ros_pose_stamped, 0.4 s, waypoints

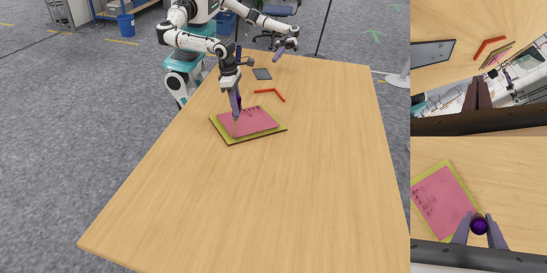R 468 -651 169, 26 0 -96, 0 -100 0, 32. L 529 -2 128, -27 -89 -38, 81 -42 41, 2. Base. Camera 647 -1538 783, -26 72 -64, 94 34 0
right_pose: {position: {x: 0.4679, y: -0.6506, z: 0.1692}, orientation: {x: -0.991, y: -0.001, z: -0.133, w: 0.002}}
right_gripper: {position: 0.0322}
left_pose: {position: {x: 0.5293, y: -0.0019, z: 0.1276}, orientation: {x: 0.761, y: 0.331, z: -0.360, w: 0.426}}
left_gripper: {position: 0.0019}
base: {forward: 0.0000, left: 0.0000, turn_left: 0.000}

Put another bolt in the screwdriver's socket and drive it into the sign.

right_pose: {position: {x: 0.4682, y: -0.6516, z: 0.1647}, orientation: {x: -0.991, y: -0.006, z: -0.131, w: 0.002}}
right_gripper: {position: 0.0003}
left_pose: {position: {x: 0.5374, y: -0.0060, z: 0.1321}, orientation: {x: 0.679, y: 0.437, z: -0.425, w: 0.410}}
left_gripper: {position: 0.0029}
base: {forward: -0.0001, left: 0.0000, turn_left: 0.000}
